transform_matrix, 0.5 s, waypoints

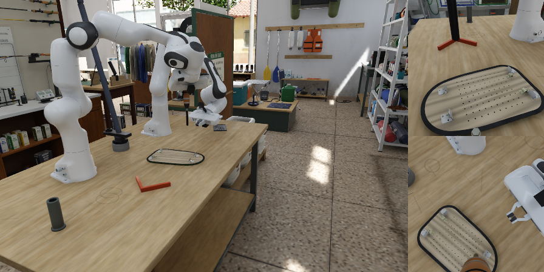R 445 42 363, -43 39 -81, 67 74 -1, 33. L 442 178 156, -19 -92 -34, -98 20 0, 2. Camera 1134 -1221 605, -40 86 -32, 91 42 -2
right matrix: -0.600 0.673 -0.433 0.445 0.551 0.740 0.386 0.042 0.580 -0.007 -0.815 0.363; gripper: 0.033
left matrix: -0.065 -0.980 -0.189 0.442 -0.330 0.200 -0.923 0.178 0.942 0.003 -0.336 0.156; gripper: 0.002

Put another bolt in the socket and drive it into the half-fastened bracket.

right matrix: -0.600 0.672 -0.434 0.446 0.551 0.740 0.386 0.042 0.581 -0.007 -0.814 0.363; gripper: 0.023
left matrix: -0.032 -0.968 -0.248 0.447 -0.146 0.250 -0.957 0.081 0.989 0.005 -0.150 0.159; gripper: 0.004
